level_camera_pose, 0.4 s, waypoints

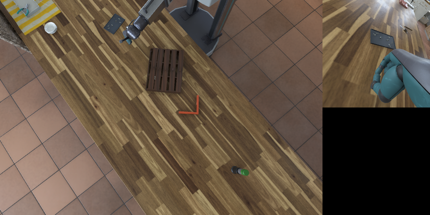R -255 1372 762, -1 98 -19, -46 16 87, 0, tips 17 43 103, 20 54 102, 7 33 76, -8 29 69, -17 31 61. Base. Camera 1434, -2 98 21, 100 2 0
R436843440499598481454516587000t500500500i500500500m500500500r500500500l500500500 B500500500

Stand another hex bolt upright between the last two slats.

R449841422506598482432517571001t500501499r500500499l501500501
